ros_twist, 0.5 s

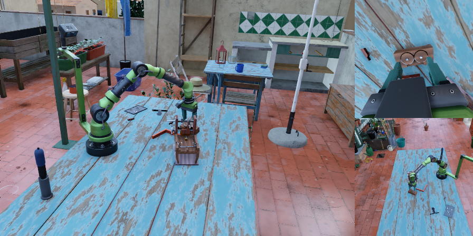R 535 -80 96, 16 5 -99, 33 -95 0, 62. Camera -461 -1364 811, 53 75 -40, 83 -56 4

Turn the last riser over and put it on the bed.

twist: {linear: {x: 0.011, y: 0.002, z: -0.065}, angular: {x: 0.00, y: 0.00, z: -0.03}}
gripper: {position: 0.062}
